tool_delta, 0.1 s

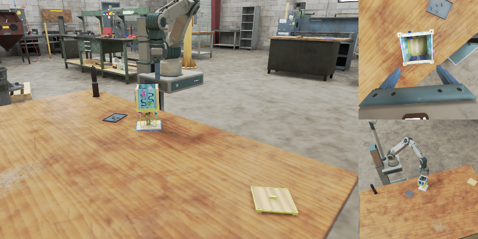R -99 225 1175, 0 100 0, -9 0 100, 96. Base. Camera 1231, 0 35 94, 100 0 0

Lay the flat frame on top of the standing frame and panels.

B503500500
